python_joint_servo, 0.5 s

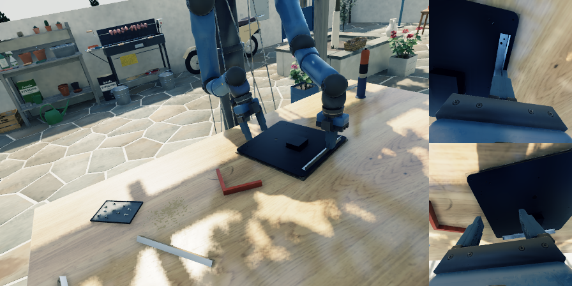R joints 9 -12 127 7 -96 -19, 421 -240 850, 34 7 -94, -21 98 0, 78. L joints -27 45 40 0 -84 -51, 610 -51 794, 0 0 -100, 98 22 0, 1. Torso joints 656. Base. Camera 1178 -762 1342, -80 36 -49, 48 86 -16
right.servo_j([0.154, -0.202, 2.212, 0.128, -1.671, -0.337])
right.gripper.move(0.078)
left.servo_j([-0.466, 0.777, 0.690, 0.003, -1.464, -0.883])
left.gripper.move(0.001)
torso.move(0.656)
base.move(0.000, 0.000, 0.000)

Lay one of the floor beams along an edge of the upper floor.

right.servo_j([0.155, -0.199, 2.210, 0.129, -1.672, -0.338])
left.servo_j([-0.466, 0.786, 0.657, 0.004, -1.439, -0.883])
left.gripper.move(0.000)
